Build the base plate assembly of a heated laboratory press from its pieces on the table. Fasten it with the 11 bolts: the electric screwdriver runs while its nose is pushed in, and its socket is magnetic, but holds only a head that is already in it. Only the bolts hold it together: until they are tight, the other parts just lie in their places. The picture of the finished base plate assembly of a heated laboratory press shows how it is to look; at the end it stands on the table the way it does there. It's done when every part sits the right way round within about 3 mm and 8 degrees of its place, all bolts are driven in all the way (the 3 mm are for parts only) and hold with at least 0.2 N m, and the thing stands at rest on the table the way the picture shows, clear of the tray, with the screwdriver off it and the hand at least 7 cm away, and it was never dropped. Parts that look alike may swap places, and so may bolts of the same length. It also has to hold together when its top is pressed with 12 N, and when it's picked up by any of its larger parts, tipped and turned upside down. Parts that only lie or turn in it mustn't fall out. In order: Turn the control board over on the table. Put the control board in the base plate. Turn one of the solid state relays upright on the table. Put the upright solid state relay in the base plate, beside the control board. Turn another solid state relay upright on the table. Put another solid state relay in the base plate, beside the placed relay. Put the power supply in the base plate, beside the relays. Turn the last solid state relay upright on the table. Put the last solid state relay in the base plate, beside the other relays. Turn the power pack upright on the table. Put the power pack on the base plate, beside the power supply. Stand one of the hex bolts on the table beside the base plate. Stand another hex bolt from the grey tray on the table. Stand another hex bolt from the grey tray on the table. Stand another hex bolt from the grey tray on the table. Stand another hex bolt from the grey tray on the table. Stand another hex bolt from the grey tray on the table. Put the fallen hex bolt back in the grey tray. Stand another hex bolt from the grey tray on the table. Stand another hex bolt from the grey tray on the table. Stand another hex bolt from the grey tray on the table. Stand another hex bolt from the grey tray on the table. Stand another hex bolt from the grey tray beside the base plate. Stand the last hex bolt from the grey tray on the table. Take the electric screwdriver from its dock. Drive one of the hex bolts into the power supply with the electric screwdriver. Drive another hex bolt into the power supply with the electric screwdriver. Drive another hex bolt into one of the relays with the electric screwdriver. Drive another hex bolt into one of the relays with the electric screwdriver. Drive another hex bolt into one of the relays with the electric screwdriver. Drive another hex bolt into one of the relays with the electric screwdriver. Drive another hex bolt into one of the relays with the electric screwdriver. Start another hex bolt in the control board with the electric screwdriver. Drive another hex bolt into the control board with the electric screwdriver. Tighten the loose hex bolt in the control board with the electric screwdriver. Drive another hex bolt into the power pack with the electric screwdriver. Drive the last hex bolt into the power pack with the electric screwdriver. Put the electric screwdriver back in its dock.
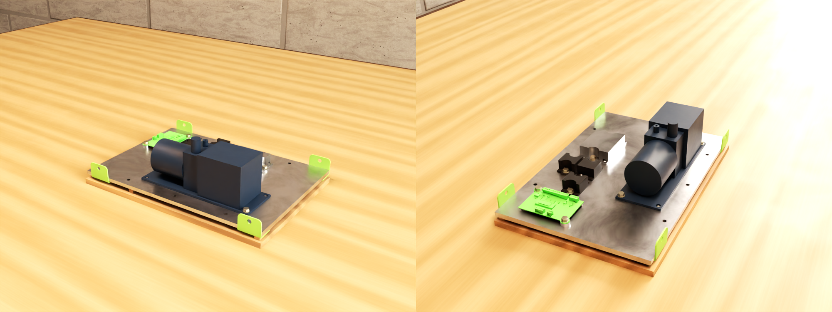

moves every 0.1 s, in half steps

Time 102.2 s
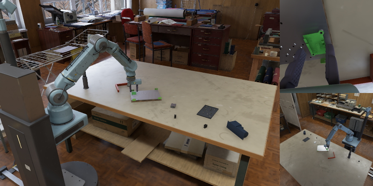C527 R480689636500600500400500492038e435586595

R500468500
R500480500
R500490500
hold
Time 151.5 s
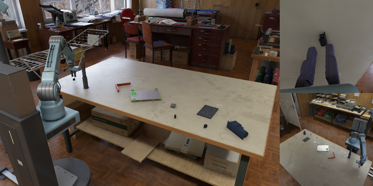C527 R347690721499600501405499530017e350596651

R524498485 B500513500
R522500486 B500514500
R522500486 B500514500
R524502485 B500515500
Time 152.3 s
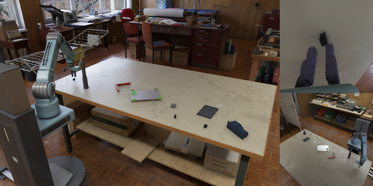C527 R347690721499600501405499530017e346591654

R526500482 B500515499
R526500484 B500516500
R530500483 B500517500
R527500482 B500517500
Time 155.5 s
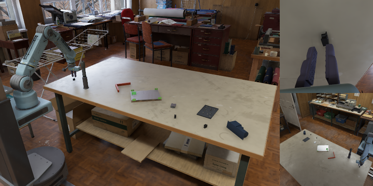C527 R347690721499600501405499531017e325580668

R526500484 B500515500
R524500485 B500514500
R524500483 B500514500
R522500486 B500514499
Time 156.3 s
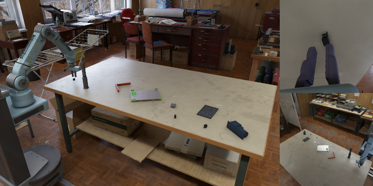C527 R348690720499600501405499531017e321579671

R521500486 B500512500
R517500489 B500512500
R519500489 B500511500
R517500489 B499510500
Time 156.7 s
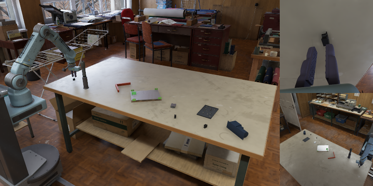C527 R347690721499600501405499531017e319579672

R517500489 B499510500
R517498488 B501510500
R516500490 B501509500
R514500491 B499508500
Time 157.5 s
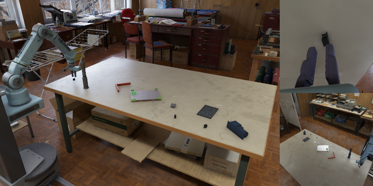C527 R347690721499600501405499531017e316579674

R511502494 B500506500
R511500494 B500505500
R509500495 B500505500
R507500495 B500504499
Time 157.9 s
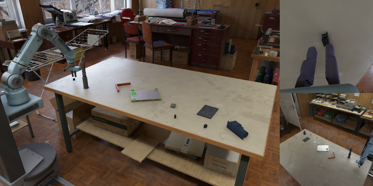C527 R347690721499600501405499531017e315580674

R505500496 B500504499
R505500496 B500503500
R503500497 B500503501
R503500497 B500502500
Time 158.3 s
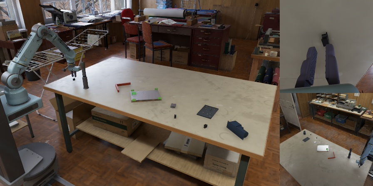C527 R347690720499600501405499531017e315580675

R503500497 B500502500
hold
hold
hold
hold
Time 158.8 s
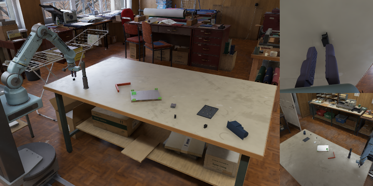C527 R347690720499600501405499531017e314580675

hold
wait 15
R502500499496506501500
R502500499492512503504
R504500499489518504500
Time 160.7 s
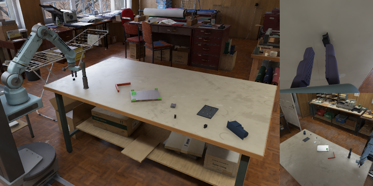C527 R348690720498600497407499537021e314580676

R506500498487524507497
R506502498486528507500
R506500498484530508500
R506500498484530510500
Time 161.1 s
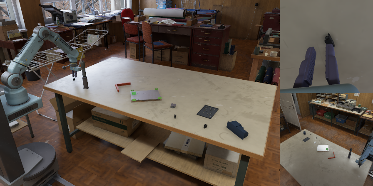C527 R349690720490599487417499556019e315584680

R508500497485530512500
R506500498485530512500
R504500499485530512500
R504500499488530513504
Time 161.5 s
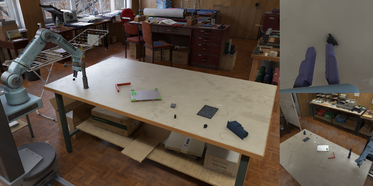C527 R350690719477595480433500574019e317589683

R506500498488530515500
R506500498489530517500
R504500501491530516500
R504500501491530516500
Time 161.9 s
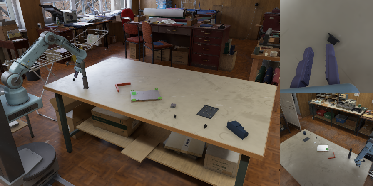C527 R351689719462590480452499588023e323594684

R504500501491530516500
R504502501493530517500
R504500501493528517503
R504500501494530519500
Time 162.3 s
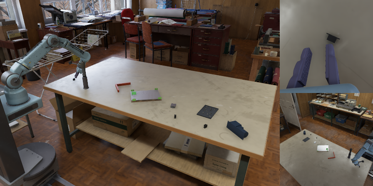C527 R352689719446583485473500596026e328599684

R504500505496530518496
R505500502498530518500
R504500505498530518500
R505500502498530518500
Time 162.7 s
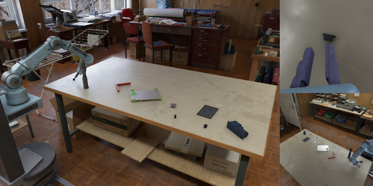C527 R353689720433574498496500600023e334603682

R505500502500530519500
R506500504502530518500
R506502504502530518500
R506504504502528518500
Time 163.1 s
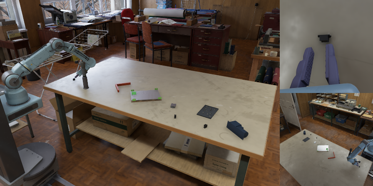C527 R354690721425565514519500598023e339606678

R507504502502526516500
R505502502501518510500
R503502503502512506500
hold
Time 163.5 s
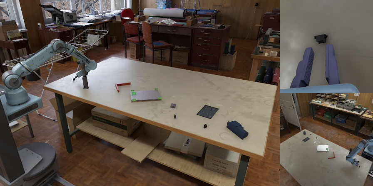C527 R355690722423559525531500595023e341608676

hold
hold
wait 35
R498502501
R496506499
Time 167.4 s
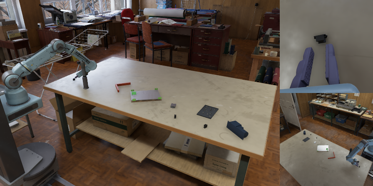C527 R355691722423559525531500595023e342608676

R492510501
R486516503
R480520505
R480520505500498500500
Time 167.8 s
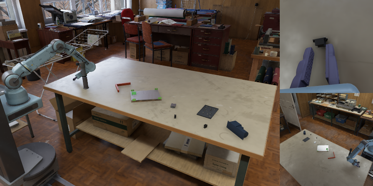C527 R352694722423559525531500595023e341608677

R485516505
R489510504
R494504502
hold
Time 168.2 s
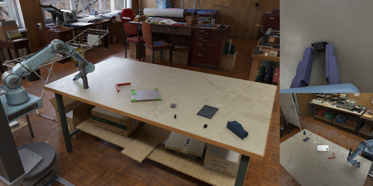C527 R350696723423559524530500595023e340609679

R500500500
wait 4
R500500500500500500497
hold
R499500498
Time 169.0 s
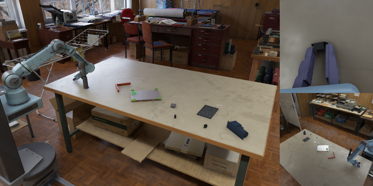C527 R350696723423559524530500595020e340609679

R499500496
R499500496
hold
R500500500500500500503
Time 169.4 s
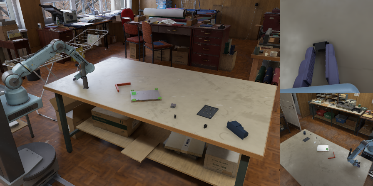C527 R349696723423559524530500595020e340609678

R500500500500500500489
hold
hold
hold
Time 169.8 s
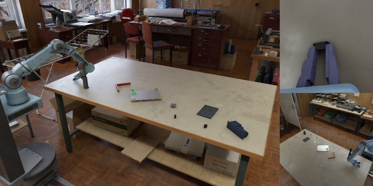C527 R349696723423559524530500595016e340609678

hold
hold
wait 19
R500496500
R500490500499500496500
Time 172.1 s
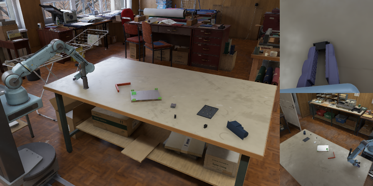C527 R349695723423559524530500595015e340609678

R499482498496500489500
R498480501494500483500
R498484501493500475500
R498490501491500469500
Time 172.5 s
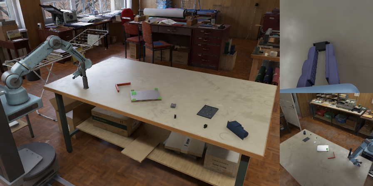C527 R349692722433571521530500595015e334601680

R498494501490500465500
R498498501488500466500
R498498501488500466500
R500498500490500467500
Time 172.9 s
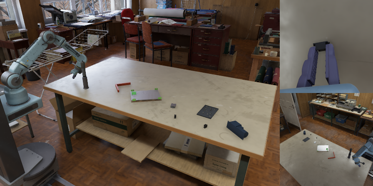C527 R349691723454587514530500595015e322593683

R500500500490500467500
R500500500488500466500
R500500500488500466500
R500502500490500467500
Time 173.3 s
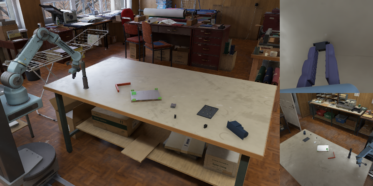C527 R349692722477597507530500595015e310588687

R500500500490500465500
R500500500490500465500
R500502500490500465500
R500502500489500468500
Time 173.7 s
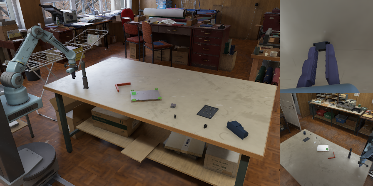C527 R349692722502600499530500595015e297586692

R498500501489500468500
R500502500488500466500
R500502500490500465500
R501504502490500467500
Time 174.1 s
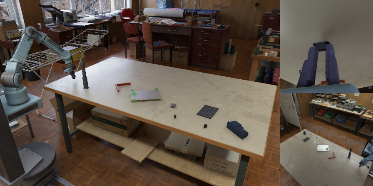C527 R349692723527596491530500595015e282588699

R500504500490500465500
R498506501490500465500
R498508501489500468500
R500510500491500474500
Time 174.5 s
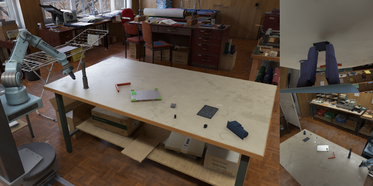C527 R349694723549586484530501595015e266598707

R500510500493500481500
R500508500498500488500
hold
R500502500499500498500
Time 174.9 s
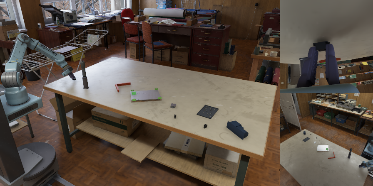C527 R349695723556581483530500595015e259604710

hold
hold
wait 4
R500502500
R500504500
